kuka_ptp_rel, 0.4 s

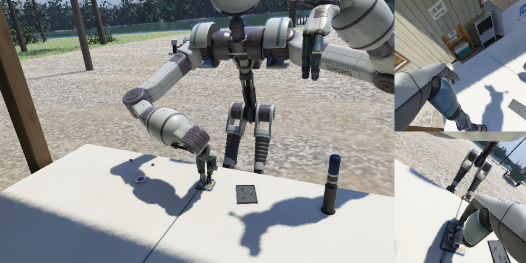R joints 86 25 -85 94 96 -96 -108, 549 -4 25, 6 -1 -100, -100 6 -6, 12, tips 22 34 154, 23 80 155, 8 54 92. L joints 81 64 -17 123 72 -107 39, 590 377 508, 0 0 -100, -100 0 0, 119, tips 21 14 152, 30 -130 154, 6 -130 154. Torso joints 470. Base. Camera 1448 436 675, -81 -43 -39, -43 90 -8

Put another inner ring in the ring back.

R: PTP_REL {A1 1.64, A2 -1.03, A3 1.63, A4 1.17, A5 1.83, A6 -1.91, A7 2.65}
R: GRIP(10.6)
R: SET_thumb({thumb_x 0.4, thumb_y 2.4, thumb_z -1.2})
L: PTP_REL {A1 -0.13, A2 0.09, A3 0.09, A4 0.00, A5 0.04, A6 0.09, A7 -0.03}
